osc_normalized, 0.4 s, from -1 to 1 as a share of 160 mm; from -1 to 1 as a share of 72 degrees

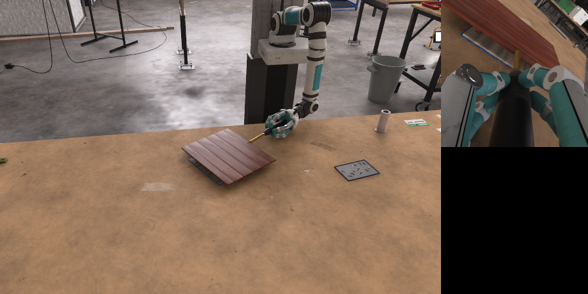R 570 -175 53, 50 -85 -18, -85 -43 -30, 26, tips 0 -22 146, 21 -8 147, 13 17 146, -12 17 146, -20 -6 146. Base. Camera 1863 -585 864, -82 11 -56, 14 99 0

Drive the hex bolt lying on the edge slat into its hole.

[-0.022, 0.044, 0.021, 0.000, 0.000, 0.000, 0.85, 0.000, 0.001, 0.006, 0.000, 0.000, 0.000, 0.000, 0.000, 0.000, 0.000, 0.000, 0.000, 0.000, 0.000, 0.000, 0.000, 0.000, 0.000]
